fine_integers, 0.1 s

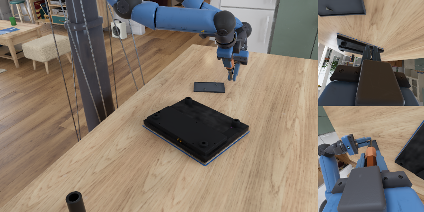R 556 111 221, -10 60 -79, 14 -78 -61, 31. L 537 218 97, 12 -65 -75, 98 18 0, 10. Base. Camera 923 -855 638, -51 69 -52, 82 58 -4
55605,11100,22126,-24742,-2134,594,3141,53741,21822,9695,16152,19388,-6079,972,0,0,0

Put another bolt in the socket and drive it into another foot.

55614,11042,22224,-24717,-2119,551,0,53698,21825,9700,16152,19384,-6084,959,0,-5,-2
